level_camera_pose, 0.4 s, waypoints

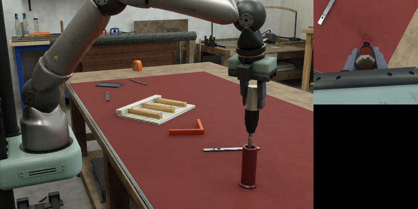R 247 259 913, 15 98 16, 73 0 -69, 33. Base. Camera 496, 0 28 96, 100 2 0
R562565478515598516573500431033 B500500500

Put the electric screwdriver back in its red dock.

R562575478515598516573501431001
